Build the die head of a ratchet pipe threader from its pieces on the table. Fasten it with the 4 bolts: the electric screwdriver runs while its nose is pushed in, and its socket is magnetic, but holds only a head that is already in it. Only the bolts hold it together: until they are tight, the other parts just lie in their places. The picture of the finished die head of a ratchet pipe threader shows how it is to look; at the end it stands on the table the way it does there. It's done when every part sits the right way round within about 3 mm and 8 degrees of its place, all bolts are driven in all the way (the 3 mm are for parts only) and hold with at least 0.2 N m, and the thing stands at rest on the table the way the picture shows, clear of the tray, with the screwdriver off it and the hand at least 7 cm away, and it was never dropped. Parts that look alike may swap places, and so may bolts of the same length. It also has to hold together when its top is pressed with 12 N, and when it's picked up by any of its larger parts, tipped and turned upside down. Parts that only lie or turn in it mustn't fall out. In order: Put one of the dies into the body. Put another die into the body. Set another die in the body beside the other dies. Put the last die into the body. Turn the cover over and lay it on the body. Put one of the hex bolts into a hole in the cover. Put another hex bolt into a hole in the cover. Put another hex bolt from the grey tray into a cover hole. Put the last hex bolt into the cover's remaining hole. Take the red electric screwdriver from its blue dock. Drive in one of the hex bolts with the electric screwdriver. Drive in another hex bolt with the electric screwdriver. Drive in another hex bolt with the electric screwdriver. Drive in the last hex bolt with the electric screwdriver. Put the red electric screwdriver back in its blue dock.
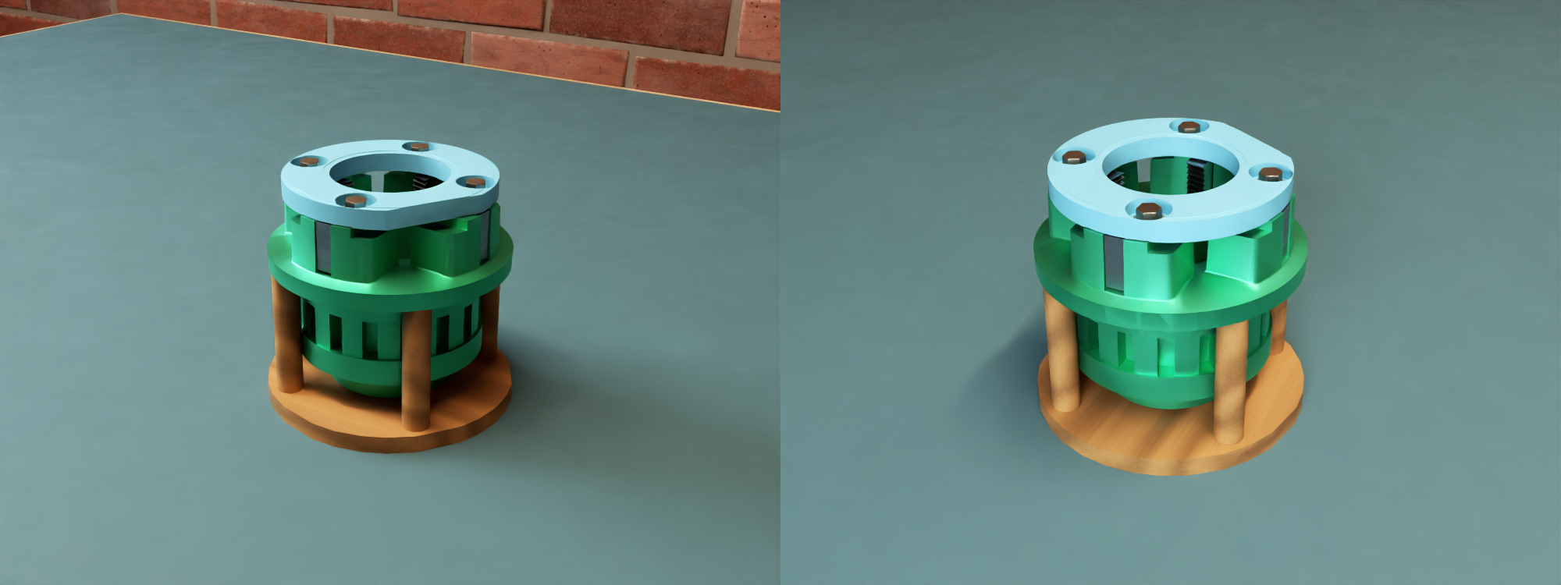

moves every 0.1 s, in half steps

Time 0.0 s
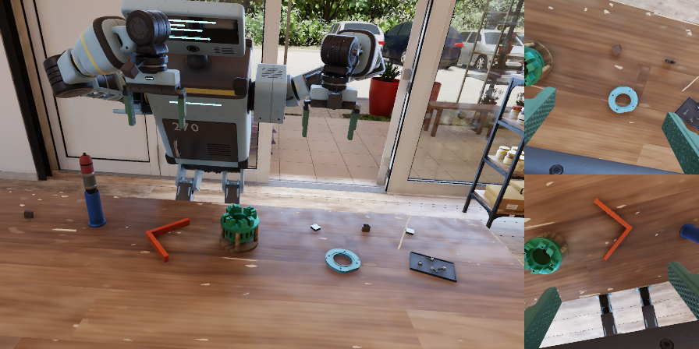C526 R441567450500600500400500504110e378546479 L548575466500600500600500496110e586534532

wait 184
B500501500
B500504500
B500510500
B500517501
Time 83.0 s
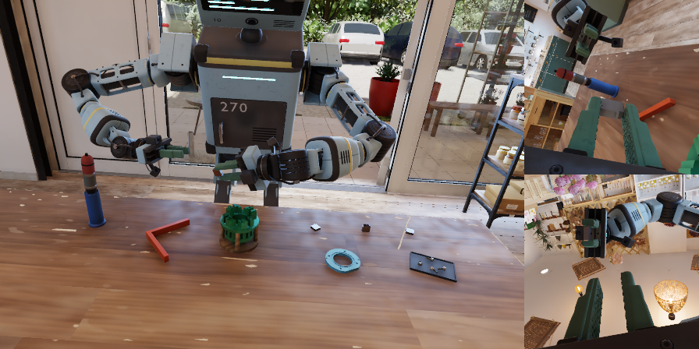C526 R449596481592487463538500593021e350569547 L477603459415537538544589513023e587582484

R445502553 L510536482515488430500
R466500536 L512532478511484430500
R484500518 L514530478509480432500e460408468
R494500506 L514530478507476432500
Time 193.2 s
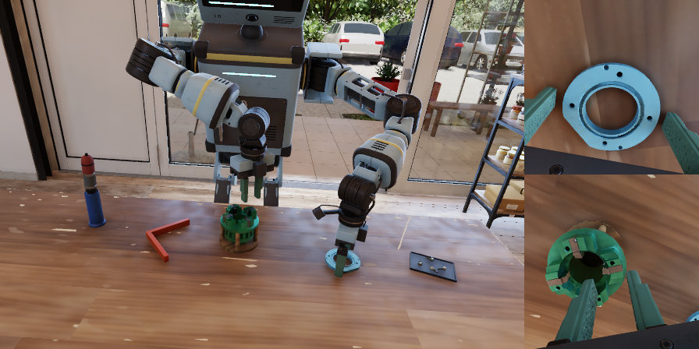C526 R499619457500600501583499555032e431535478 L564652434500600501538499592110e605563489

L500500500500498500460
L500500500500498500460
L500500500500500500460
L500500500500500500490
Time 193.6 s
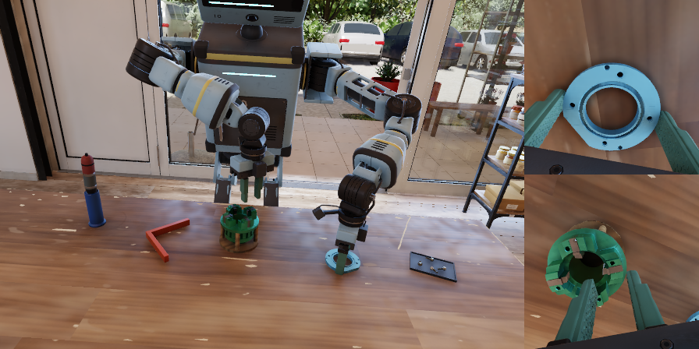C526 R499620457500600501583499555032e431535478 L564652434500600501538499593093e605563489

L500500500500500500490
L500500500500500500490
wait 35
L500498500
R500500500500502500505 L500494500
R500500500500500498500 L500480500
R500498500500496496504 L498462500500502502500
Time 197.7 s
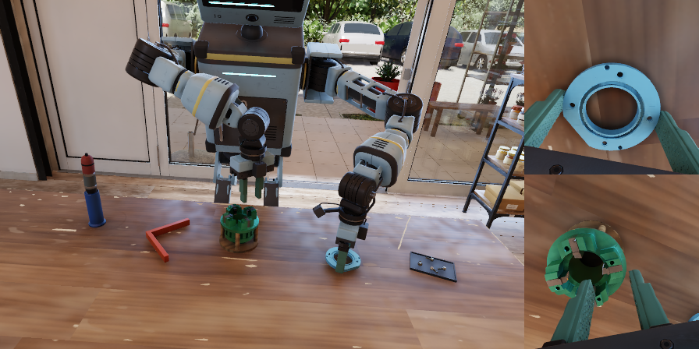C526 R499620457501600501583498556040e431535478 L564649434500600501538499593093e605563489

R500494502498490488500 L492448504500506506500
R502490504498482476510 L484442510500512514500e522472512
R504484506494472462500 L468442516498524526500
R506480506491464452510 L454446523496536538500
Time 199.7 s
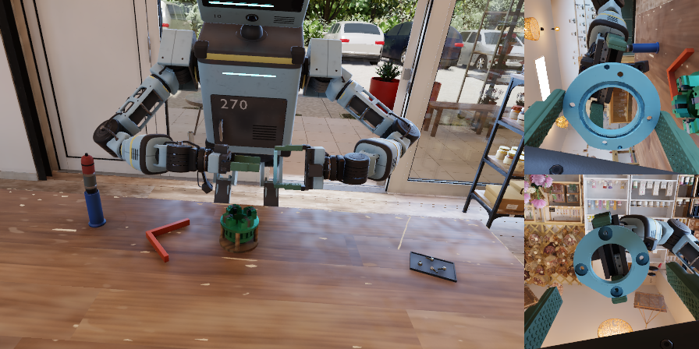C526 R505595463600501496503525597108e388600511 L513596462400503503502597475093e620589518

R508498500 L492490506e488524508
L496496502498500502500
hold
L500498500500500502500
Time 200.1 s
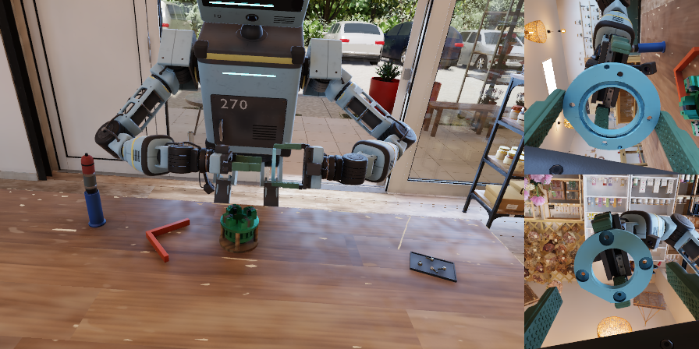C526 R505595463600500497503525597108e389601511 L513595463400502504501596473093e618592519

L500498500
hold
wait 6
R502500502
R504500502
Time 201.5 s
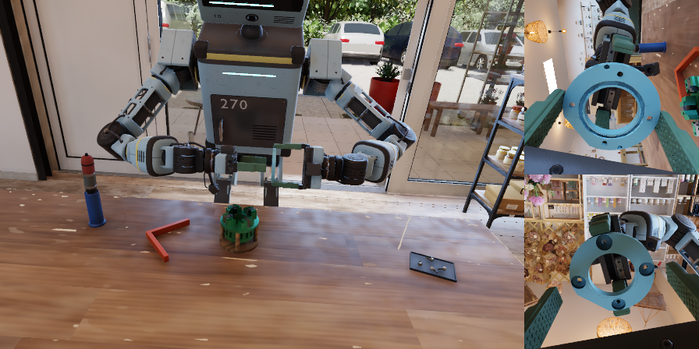C526 R510595463600500497503526597108e391601510 L513595463400501504500596473093e618592519

R530500500
R524500498
R514498500
R506502500
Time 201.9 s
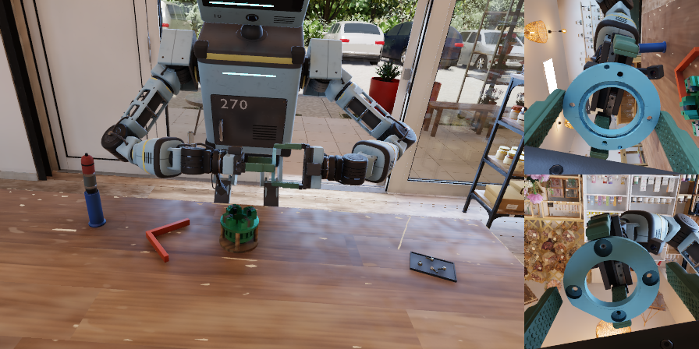C526 R514595463600499497503526596108e395602508 L513595463400501504500596473093e618592519

R504500500
R502500500
hold
R500500500500500500460
R500500500500500500460
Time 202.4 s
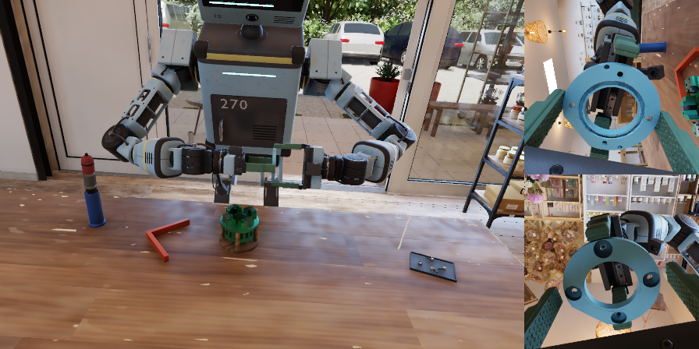C526 R514595463600499497503526596107e395603507 L513595463400501504500596473093e618592519

R500500500500500500460
R500500500500500500490 L500500500
R500500500500500500490
R500500500500500500490
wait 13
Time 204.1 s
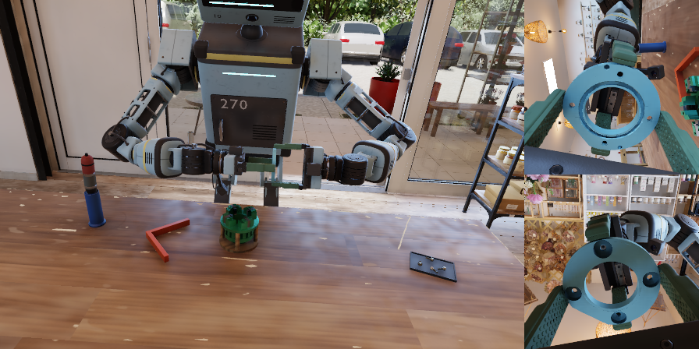C526 R514595463600499497503526596093e395603507 L513595462400501504500596473093e618592519

L500500500500500500514
hold
hold
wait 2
R496498502 L504500500
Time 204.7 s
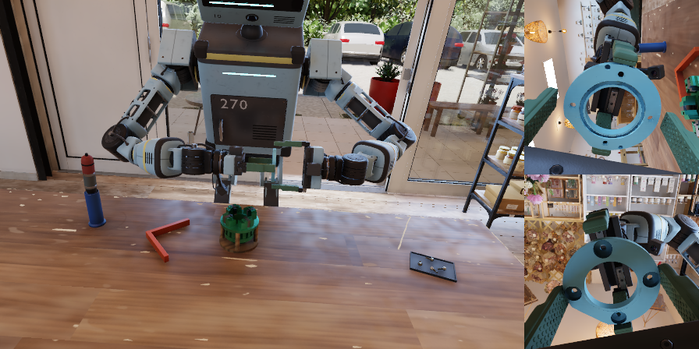C526 R514595463600499497503526596093e395602507 L513595462400501504500596473107e618592519

R494498502 L508500500
R486502500498500504500 L522500500e506504514
R476506498496500512500 L538502498498500498496
R472514496492498526500 L558508493492500492500
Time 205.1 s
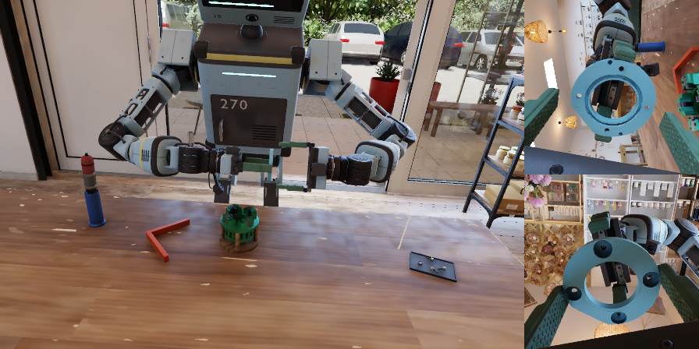C526 R511596463600504497502528596093e392600507 L517596462400502504501596473103e619592522

R474520492488498540500e461406454 L574514485484502484491
R478528488481494552500 L586524477474504474500
R478532484479492562500 L594532471466506466491
R478536484481490566500 L598540469462508462500
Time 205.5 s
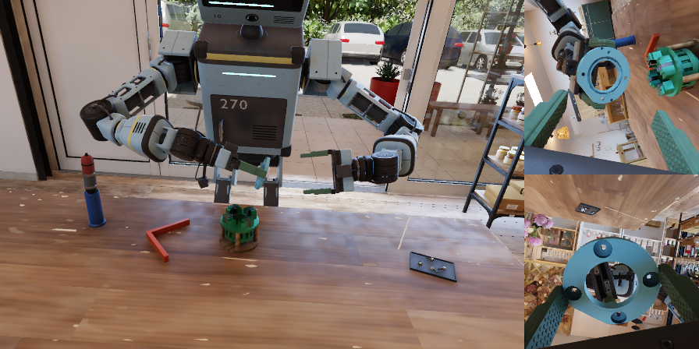C526 R506602461592539498486537592093e386578496 L535600458402520504516588456085e625585524

R476534484481488566500 L598542469460512460491
R474534482481484566500 L600544469462514458500
R474532482483482564500e554420457 L600542467462516458491e508468488
R474528484487480564500 L602540467464520460500
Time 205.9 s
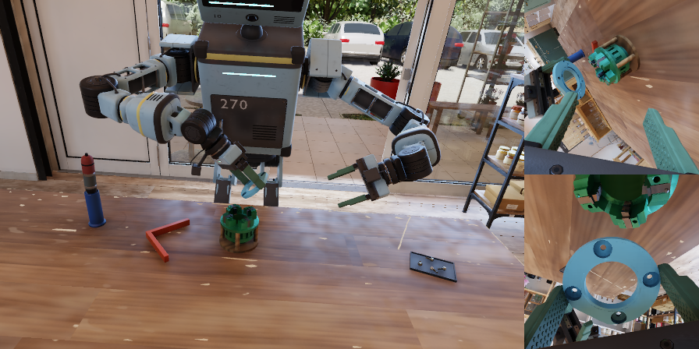C526 R501610457564577499458536583093e395558486 L557610451413549503534564431067e628579523

R472526484489478566500 L606540467466524458491
R472526486491478564500 L604542467468526458500
R472524486495476562500 L602540465470526458491
R476526488497478552500 L602538467472528458500
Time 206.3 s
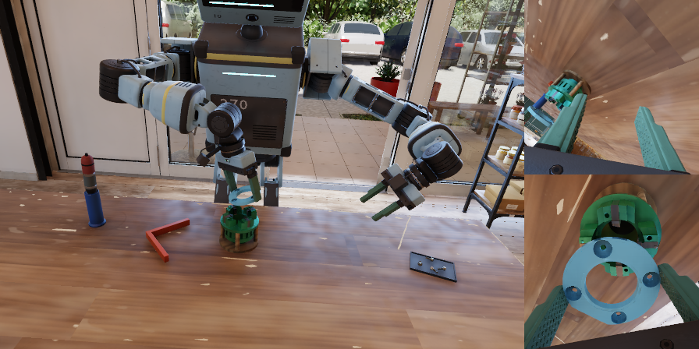C526 R496615454526596500435518574093e412547479 L577617445430571503535538414051e627575519

R482532492500484542500 L604538467474532458491
R488536498500490526500 L602538467476534458500e488486472
R496532500500494512500 L602538467479536456491
R498522500 L604536465482536456500
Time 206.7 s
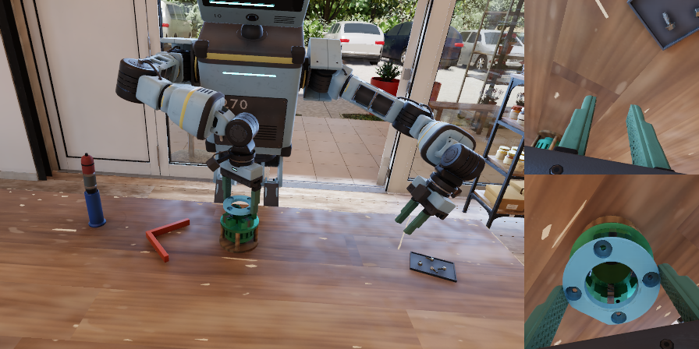C526 R492622452500600501425499566093e422547477 L600625438456590502520512403033e624573513

R500512502 L602536465486536458492
L602536465488538458500
L596538467490536458496
R500498500 L578544473492530466500
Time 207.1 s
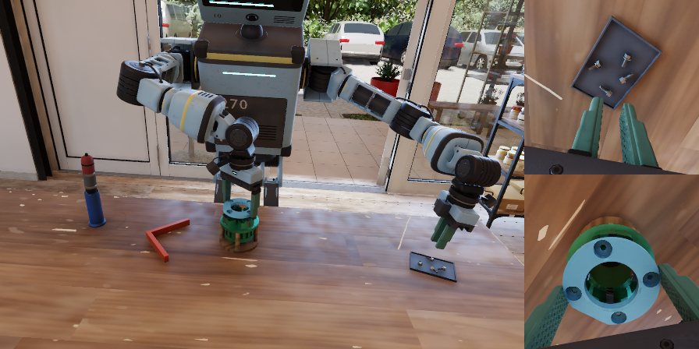C526 R492625452499600501425499566093e423548477 L624634430488599501492500400019e619572506

L554550481494520476500
L528552488498512486500
L510546494
L500532496
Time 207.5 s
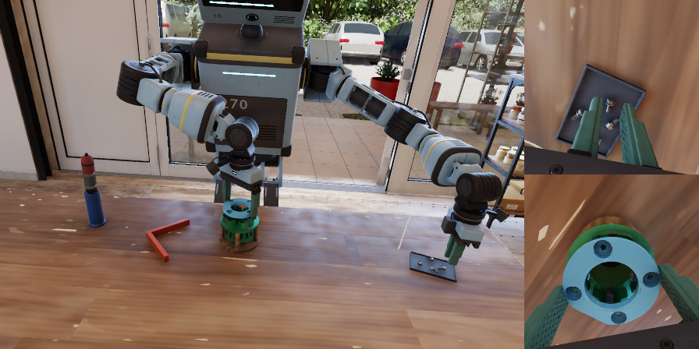C526 R492625452499600501425499566093e423548477 L632644428500600500482500402019e614575501

L500518500
hold
hold
hold
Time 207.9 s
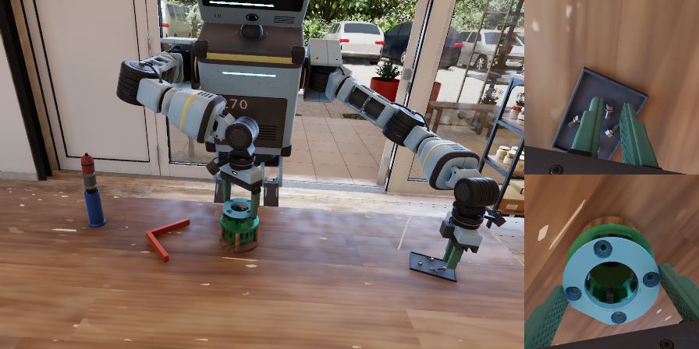C526 R492625452499600501425499566093e423548477 L632646428500600500482500402019e613575501

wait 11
R500502500
R502506500
R502506500
R500504500498500500500
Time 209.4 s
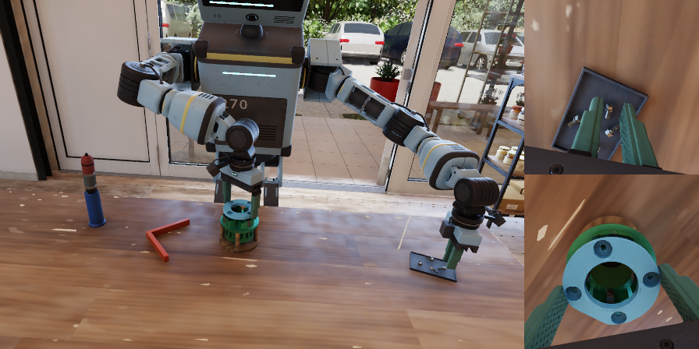C526 R492626452499600501425499566093e423549477 L632646428500600500482500402019e613576501

R500504500
R500504502
hold
R500500500
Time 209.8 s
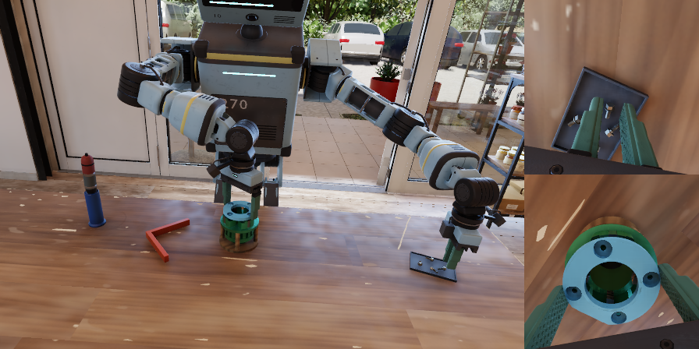C526 R492627453499600500425500566093e423549477 L632646428500600500482500402019e613575501

R500500500
R500502500
hold
R500502500
hold
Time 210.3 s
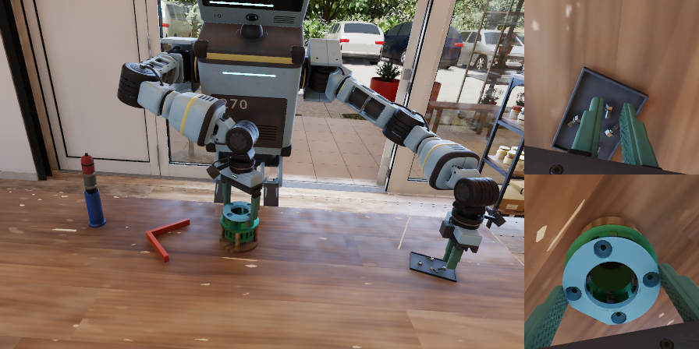C526 R492627452499600500425500566093e423549477 L632646428500600500482500402019e613575501

R500502500
hold
R500502500
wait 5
R500502500500500500514
R500502500500500500511
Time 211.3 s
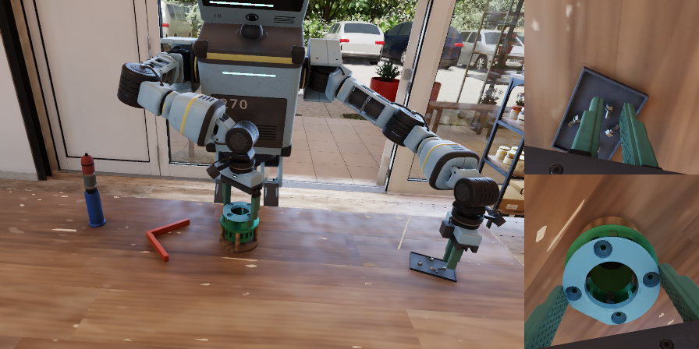C526 R492627452500600500425500566095e423550477 L632646428500600500482500402019e613576501

hold
hold
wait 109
R500498500
R500492500
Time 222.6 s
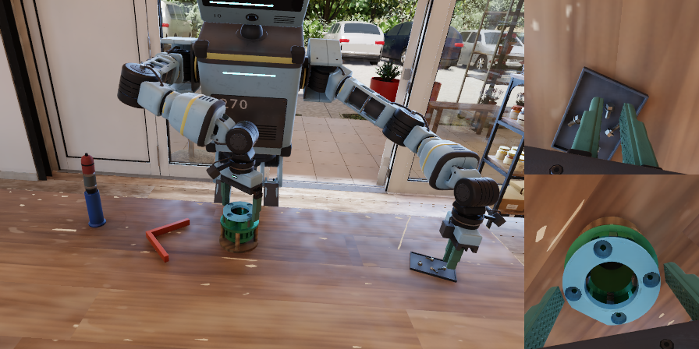C526 R492627452499600500425500566104e423550477 L632646428500600500482500402019e613575501

R498476500
R494462500500502502503
R480452504498504504500
R462450508498504506492e468458506
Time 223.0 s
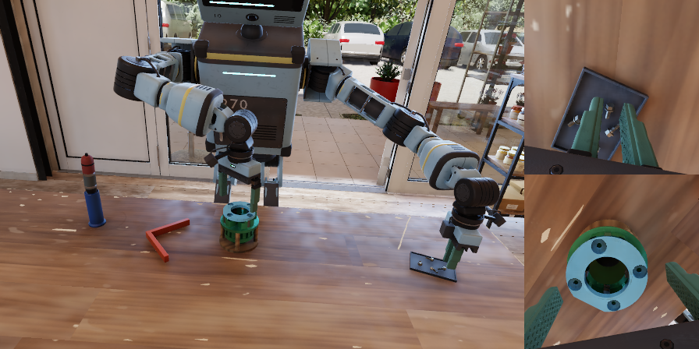C526 R489619453498600499426499567107e421545478 L632646428500600500482500402019e613575501

R434454513496508508500
R414464517496510512494
R402466519494512514500
R398468519494514514496
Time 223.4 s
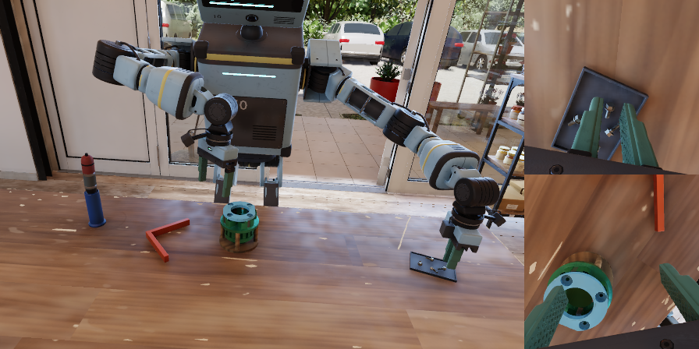C526 R471611457489599495432496573091e408537481 L632646428500600500482500402019e614576501

R396470521492514514500e428462533
R396470521492514514497 Le502494500
R396468521492514514500
R396468519492514516496
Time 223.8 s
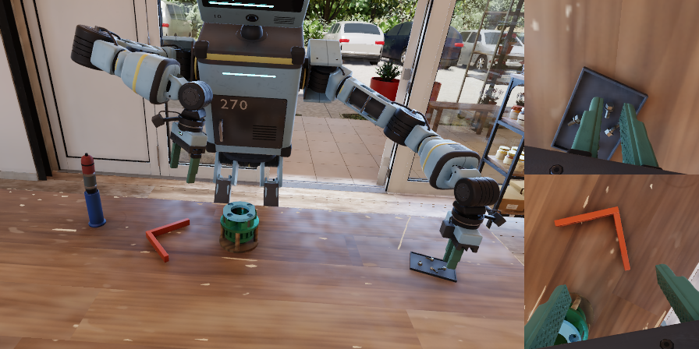C526 R451605460480598491439495579088e392529489 L632646428500600500482500402019e614575501

R394470521492512516500 L500502500
R396470521492512514496
R396468521490514514500e435482561
R396468521490514514497 Le502500502
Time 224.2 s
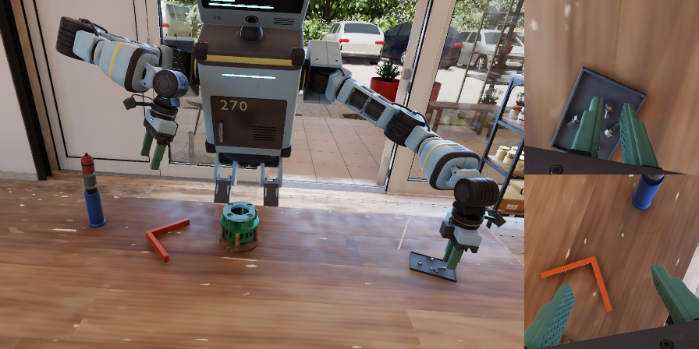C526 R426598466468594486449495586077e377526501 L632647428500600500482500402019e614576501

R398468521490512514500
R398464517488512514496 L500494498498500500500
R398478519490512514500
R404476517490512512500
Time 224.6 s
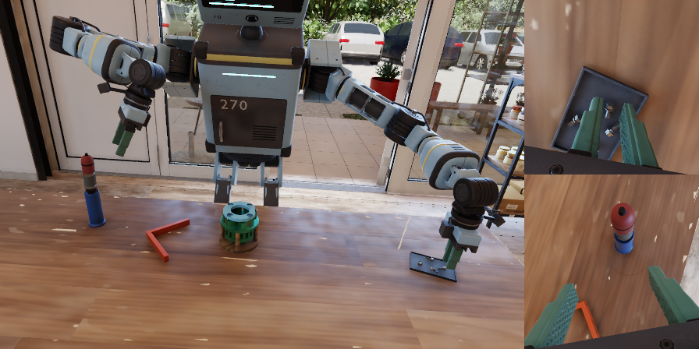C526 R406592469459590482456498590073e363526517 L632646428500600500482500402019e614575501

R420494511492508510500
R434512503494506506500
R454526495498504504500
R470532492500502502503
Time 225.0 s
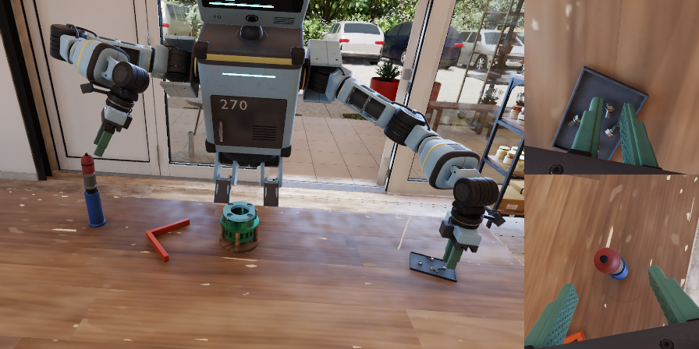C526 R391594470454587481460499592073e356532527 L632646428500600499482499402019e614575501

R484524494
R494512498
R500504498498500500496
hold
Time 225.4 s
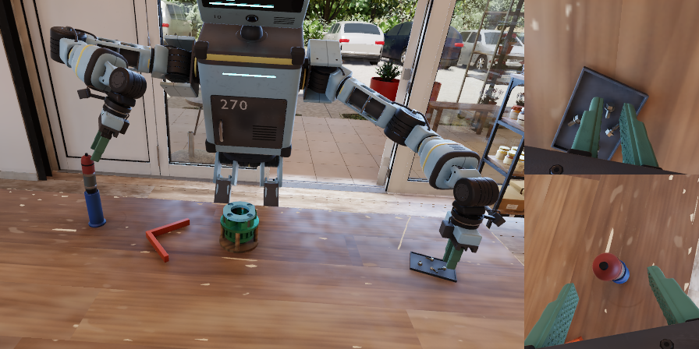C526 R390597469454587480460500592072e356534527 L632646428500600499482499402019e614575501

hold
R500500500
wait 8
L500502500500500500503
L502504500
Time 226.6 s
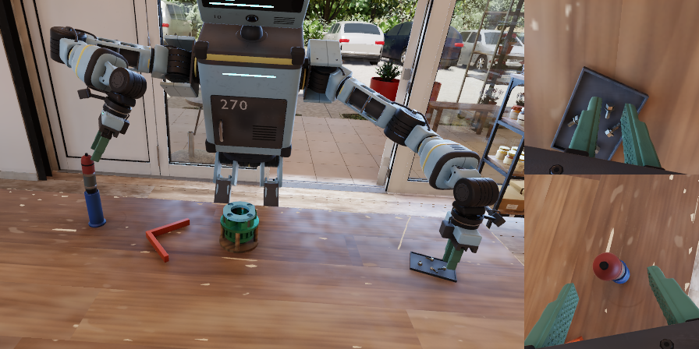C526 R390597469454587480460500592072e356534527 L632646428500600500482500402022e614575501

L502508500500498500494
L500510500
L500510500
L500510500500500500504
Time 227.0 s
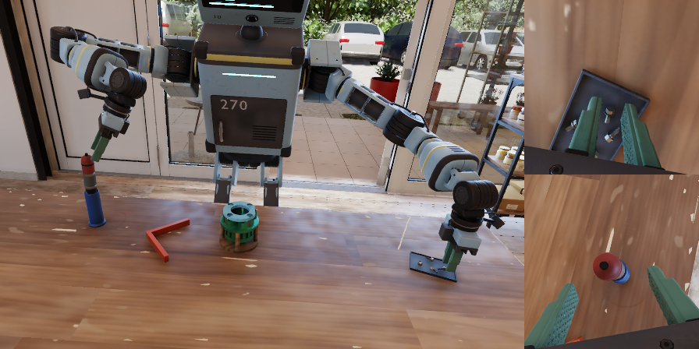C526 R390597469454587480460500592072e356534527 L632648428500600499483499402021e614576501

L500512500
L500512500
L500510500
L500506500
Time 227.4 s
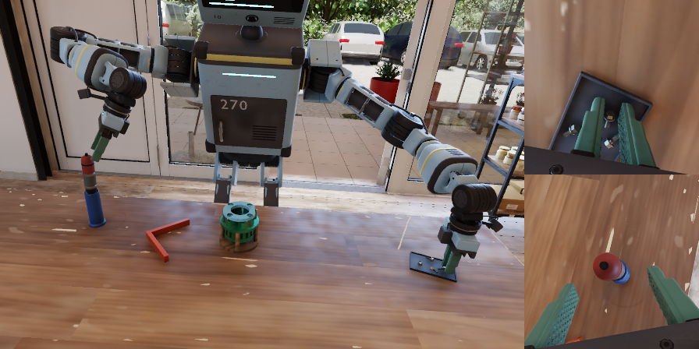C526 R390597469454587480460500592072e356534527 L632651428500600500483500402016e612577500

hold
L500502500
hold
L500500500
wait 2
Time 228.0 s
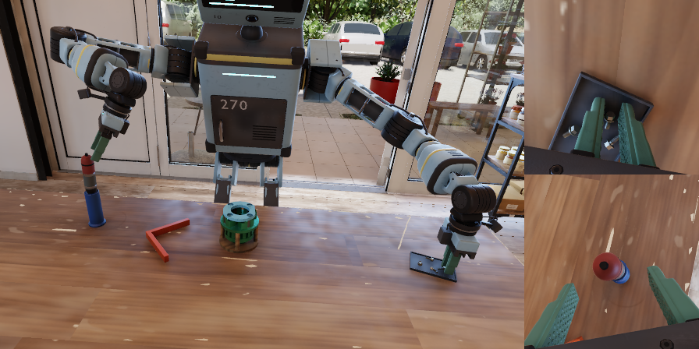C526 R390597469454587480460500592072e356534527 L632651428500600499483499402016e612577500

hold
hold
hold
hold
hold
L500500500500500500484
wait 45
L500498500
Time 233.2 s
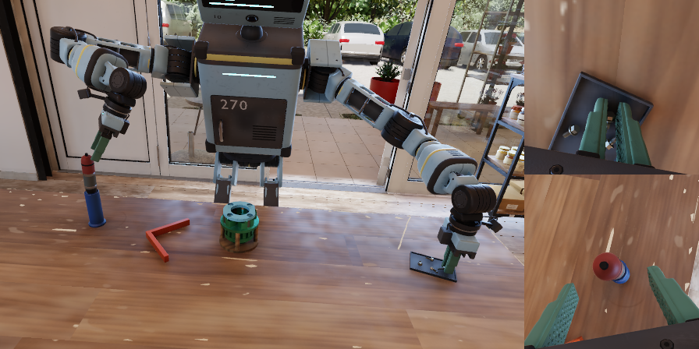C526 R390597469454587480460500592072e356534527 L632651428500600499483499402010e612577500

L500494500
L498480500500498500500
L494466502500496502500
L476460506502486506500
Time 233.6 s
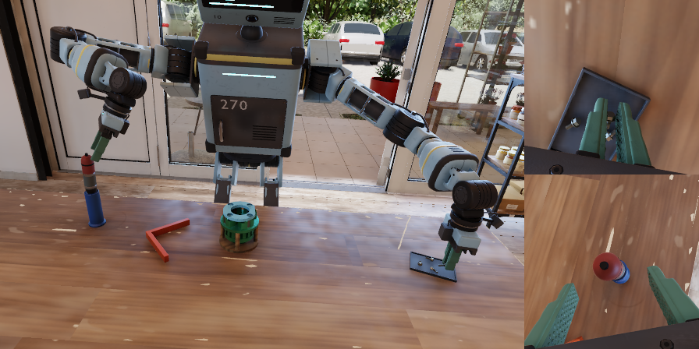C526 R390597469454587480460500592072e356534527 L632647428500600499484499401010e614576502

L456460512506474510500
L428466517510460516500
L408474521514448522500
L396480523518444524500
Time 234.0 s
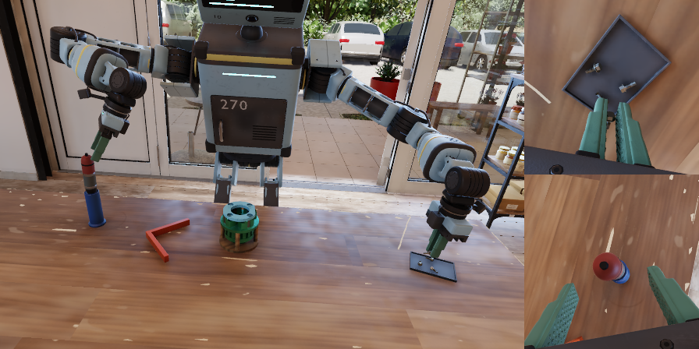C526 R390597469454587480460500592072e356534527 L618639431488599504512505401010e618575505

L394482525520442524500e502506508
L390480525524440522500
L390478525528438522500
L390482523530442520500
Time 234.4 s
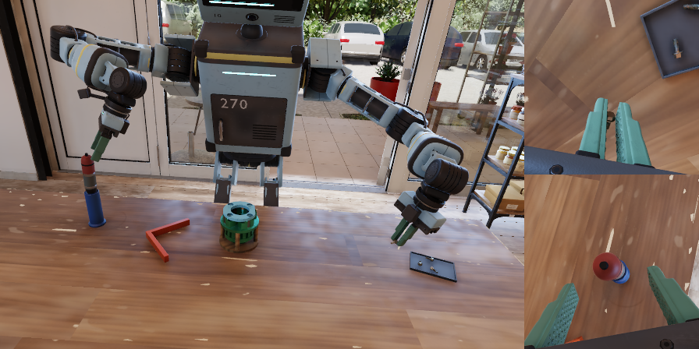C526 R390597469454587480460500592072e356533527 L595635436470595510551525418010e618577507

L390480521532444520500
L388480523536444518500e490516496
L388478521538444518500
L390478521540446516500
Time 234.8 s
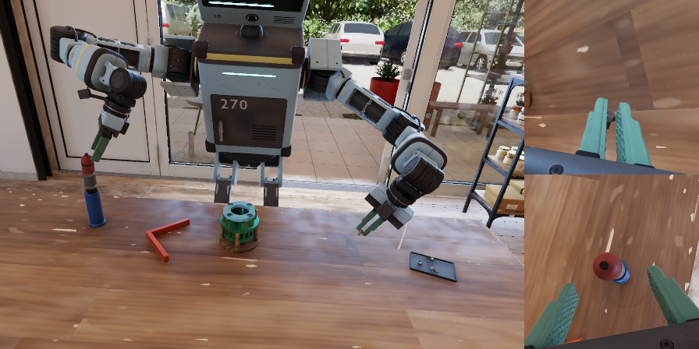C526 R390597469454587480460500592072e356533527 L571631441452586517573550453010e616581506

L392478523542448516500
L392478523546450515500
L394478523546454515500e480518492
L392478523550456515500
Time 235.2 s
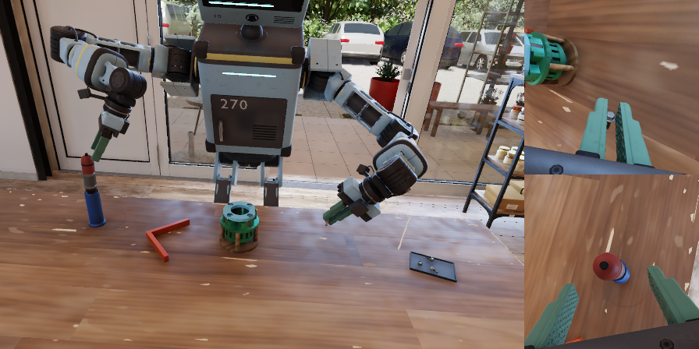C526 R390597469454587480460500592072e356533527 L548626446436574522576565500010e612586505

L394476523552456513500
L396478523554458511500
L396478521554462511500
L394478521558464511500
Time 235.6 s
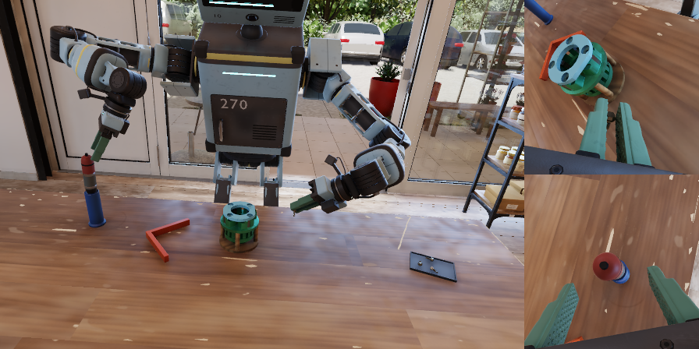C526 R390597469454587480460500592072e356533527 L528622450425560526565563543010e605591503

L396476521558466511500e466522488
L396476523560470511500
L396474523562474509500
L400478521560476507500
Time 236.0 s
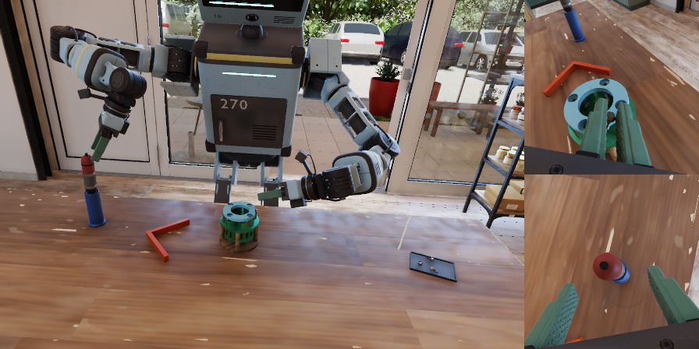C526 R390597469454587480460500592072e356533527 L503616455413539531545535582010e597596500

L406482519558480507500
L422494515548484507500
L444510511536490504500
L468522508522494502500
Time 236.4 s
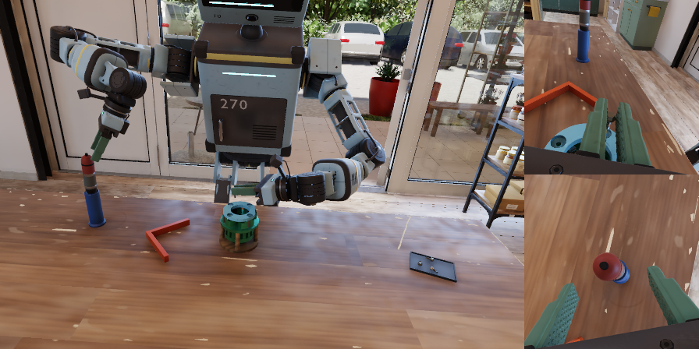C526 R390597469454587480460500592072e356533527 L487614459409525531534507594010e587602499

L486528504
L498524500
L500514500
L500504500
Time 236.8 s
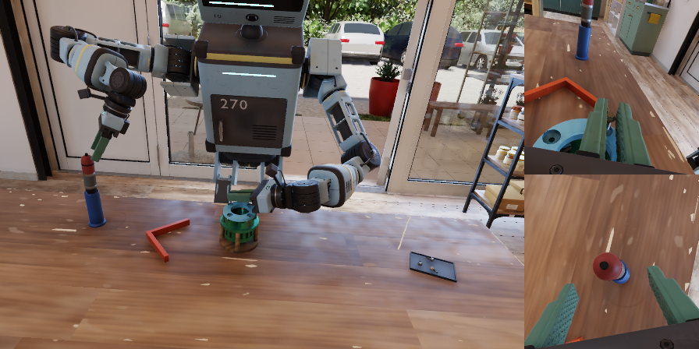C526 R390597469454587480460500592072e356533527 L484619459408523531532501595010e585604500

L500502500
hold
hold
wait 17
L500504500500500502500
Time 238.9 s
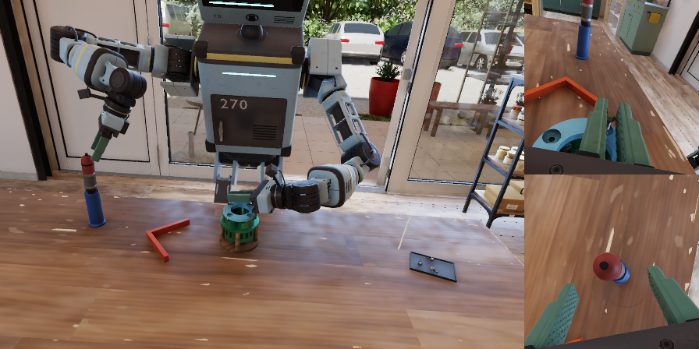C526 R390597469454587480460500592072e356533527 L484619459408523531533501595010e585604500

L500508500
L500510500500498502500
L500506500498496500500
L500504500498494500500
